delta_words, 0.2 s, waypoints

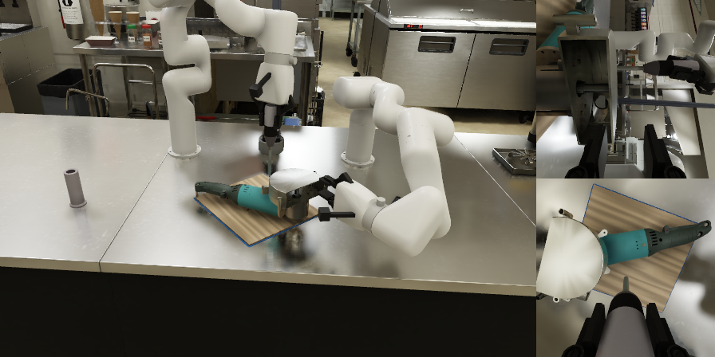R 18 404 1083, -10 98 -17, -84 1 54, 38. L 170 528 916, -59 0 81, 0 -100 0, 34. Camera 674, 1 48 88, 100 -3 0

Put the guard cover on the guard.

R up 1 close 38 L right 1 up 1 tipaway 0 open 36
